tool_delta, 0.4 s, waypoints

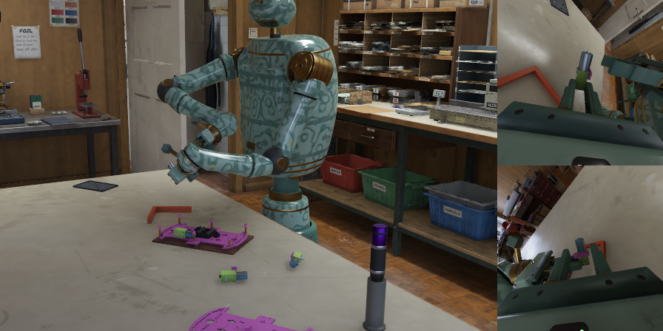R -224 445 2018, -72 50 -49, -24 48 84, 38. L -222 493 1967, -25 48 84, 72 -49 49, 18. Base. Camera 626, 0 23 97, 100 -1 0

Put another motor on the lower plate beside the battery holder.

R500500495500500500500 L500500500500500500482 B500500500
